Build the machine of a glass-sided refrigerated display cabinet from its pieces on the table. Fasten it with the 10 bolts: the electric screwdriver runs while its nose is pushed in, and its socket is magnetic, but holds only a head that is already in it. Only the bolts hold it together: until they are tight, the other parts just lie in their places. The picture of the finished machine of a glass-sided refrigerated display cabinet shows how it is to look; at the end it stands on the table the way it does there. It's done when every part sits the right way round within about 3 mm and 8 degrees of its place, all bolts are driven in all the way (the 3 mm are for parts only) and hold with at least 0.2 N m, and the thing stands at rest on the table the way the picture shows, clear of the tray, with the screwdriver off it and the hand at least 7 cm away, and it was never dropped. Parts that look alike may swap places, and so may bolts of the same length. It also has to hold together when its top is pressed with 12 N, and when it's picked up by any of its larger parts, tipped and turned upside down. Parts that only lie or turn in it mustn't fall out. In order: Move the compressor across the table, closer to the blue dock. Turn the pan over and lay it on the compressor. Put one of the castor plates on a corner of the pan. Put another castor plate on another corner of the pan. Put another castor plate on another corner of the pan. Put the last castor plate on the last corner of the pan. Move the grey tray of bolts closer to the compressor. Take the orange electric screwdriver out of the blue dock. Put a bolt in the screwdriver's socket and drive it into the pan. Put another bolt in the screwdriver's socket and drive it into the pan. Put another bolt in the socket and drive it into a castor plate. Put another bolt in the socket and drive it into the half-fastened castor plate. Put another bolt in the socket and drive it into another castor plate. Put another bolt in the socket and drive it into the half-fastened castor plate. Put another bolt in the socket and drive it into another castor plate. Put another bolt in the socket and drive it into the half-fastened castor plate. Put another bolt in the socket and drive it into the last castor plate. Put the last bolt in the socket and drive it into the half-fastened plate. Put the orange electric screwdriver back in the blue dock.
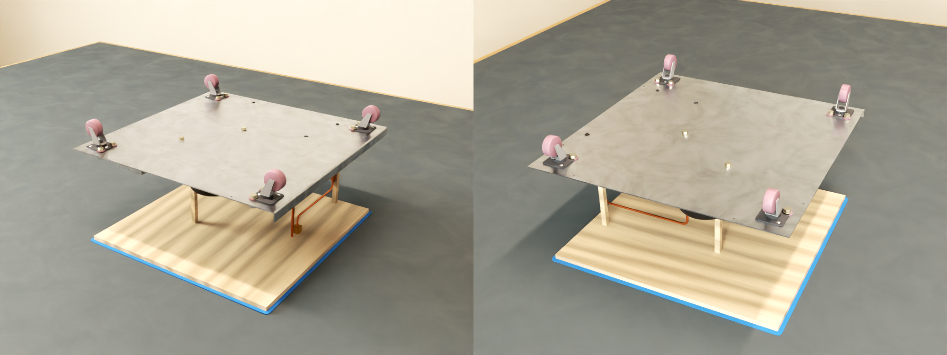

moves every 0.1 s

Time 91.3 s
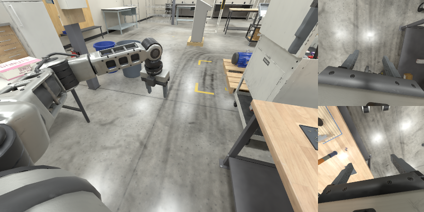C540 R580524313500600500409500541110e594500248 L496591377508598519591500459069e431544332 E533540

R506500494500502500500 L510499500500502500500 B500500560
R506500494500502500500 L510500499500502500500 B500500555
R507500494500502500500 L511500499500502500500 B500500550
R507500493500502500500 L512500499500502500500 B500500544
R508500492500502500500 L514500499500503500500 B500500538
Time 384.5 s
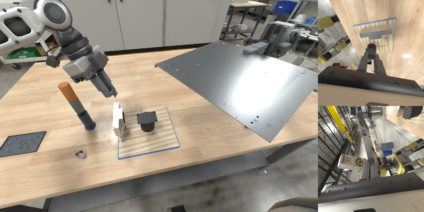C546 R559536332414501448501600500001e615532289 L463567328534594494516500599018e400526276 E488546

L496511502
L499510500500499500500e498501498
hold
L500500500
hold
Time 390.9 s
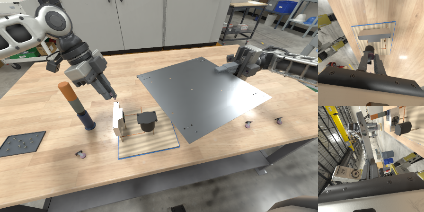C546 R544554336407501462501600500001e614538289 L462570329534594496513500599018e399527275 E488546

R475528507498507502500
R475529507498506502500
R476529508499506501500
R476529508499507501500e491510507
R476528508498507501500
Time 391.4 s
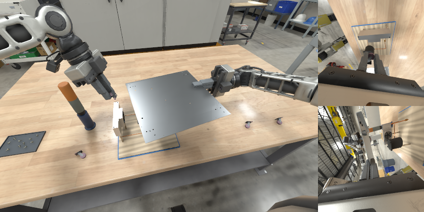C546 R530571341403500475500600500001e610544292 L462571329534594496513500599018e399527275 E488546

R476528507498506501500
R476528507499506502500
R478525507499506502500
R480520504499505501500
R482514501499503501500
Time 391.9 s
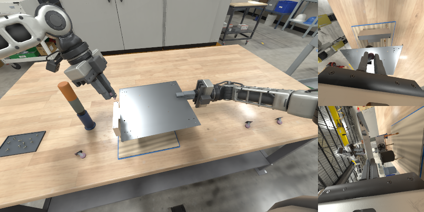C546 R519584344401500486500600500001e603552295 L462570329534594496513500599018e399527275 E488546

R486509500499502502500
R488506499
R489505498
R489504498
R490503498
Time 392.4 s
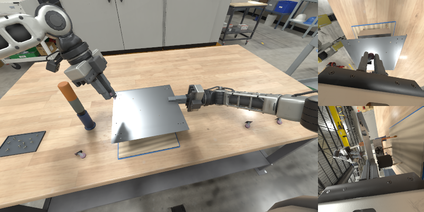C546 R511590344401500489500600500001e600556297 L462570329534594496513500599018e399527275 E488546

R491502498
hold
hold
hold
hold
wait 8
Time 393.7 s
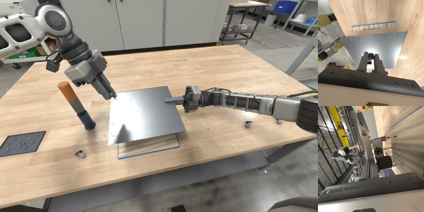C546 R508591344401500489500600500001e599557297 L462570329534594496513500599018e399527275 E488546

R500498499499501502500
R499499498
R499501499500500500500
R499502500
R500502500500500499500
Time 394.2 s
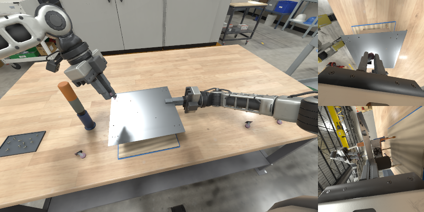C546 R508592343401502490502600501001e599557297 L462570329534594496513500599018e399527275 E488546

R500503499499500499500
R501503499499500499500
R500504499500500499500
R500503500
R499502501500499498500
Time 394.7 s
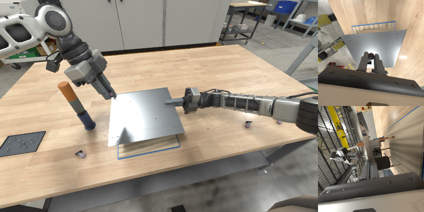C546 R508593343401501490501600500001e599557297 L462570329534594496513500599018e399527275 E488546

hold
R499501499
R500501498500499498500
R501501499
hold
R502501500
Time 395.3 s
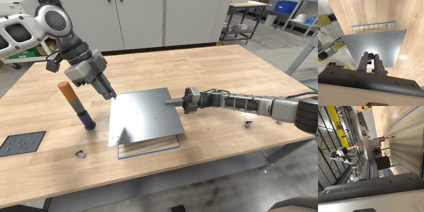C546 R508593343401501489501600500001e598557297 L462570329534594496513500599018e399527275 E488546

R501501501
R501500502500500497500
R499499503
R499500502500501498500
R498500501
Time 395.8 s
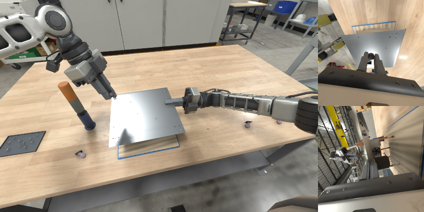C546 R508593344401502489502600500001e598557298 L462570329534594496513500599018e399527275 E488546

R498500499500502498500
R499500497
R499500496
R500500495500501498500
hold
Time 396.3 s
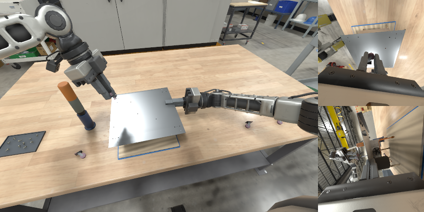C546 R505594347400502491502600500001e596557300 L458571334534594495513500599018e395527280 E488546

R501501497
R501501498
R500501499500499498500
R500501500
R499501500
